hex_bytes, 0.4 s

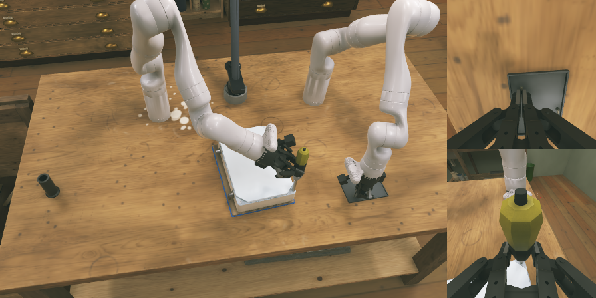R 219 924 652, 82 57 -2, -3 0 -100, 32. L 465 1102 666, 3 100 1, -11 0 99, 2. Camera 1131, 0 79 61, 100 0 0

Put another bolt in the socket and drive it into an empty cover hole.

800800800800800800FFA801803818800800800CD5
